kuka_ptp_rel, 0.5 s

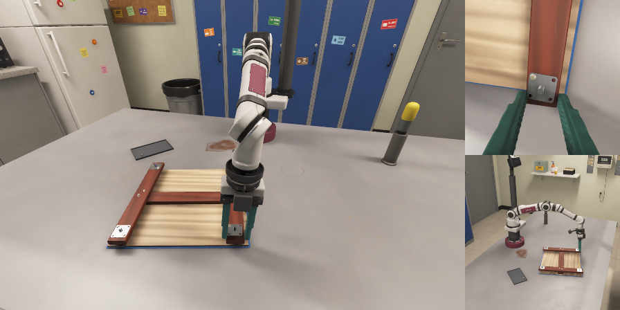R joints -9 67 48 -26 71 -24, 567 68 42, 8 -9 -99, -29 95 -11, 38. Camera 867 158 434, -81 -26 -52, -29 96 -2

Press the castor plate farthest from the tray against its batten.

GRIP(24.2)
